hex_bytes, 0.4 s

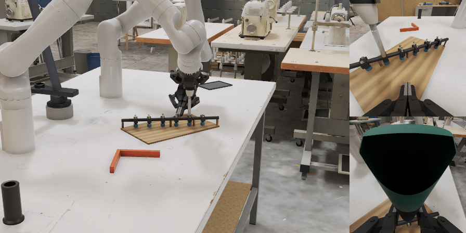R 59 403 1602, 5 64 76, 100 0 -6, 30. L 28 537 1701, -25 58 -78, -95 1 30, 0. Camera 1326, 0 31 95, 100 -1 0

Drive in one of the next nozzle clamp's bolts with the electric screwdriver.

83F8097CB800800800FF3800800800800800800FFF
